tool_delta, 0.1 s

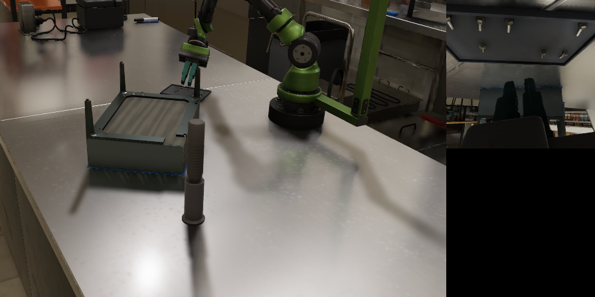R -89 550 1596, -20 68 -70, 98 15 -13, 11. Camera 604, 2 44 90, 100 -5 0

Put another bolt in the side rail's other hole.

R517519494498499513500
